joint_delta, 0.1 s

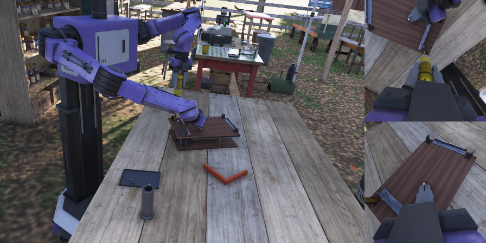R joints 77 4 71 63 -37 -36 -54, 516 173 92, -3 75 -67, 100 4 0, 2. L joints 123 54 63 130 -46 -95 69, 376 168 264, 0 1 -100, -49 -87 0, 34. Torso joints 782. Base. Camera 1014 -883 685, -44 78 -45, 84 53 10

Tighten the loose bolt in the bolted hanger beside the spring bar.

R498498500496501497499498 L494502498503485510498467 B500500500
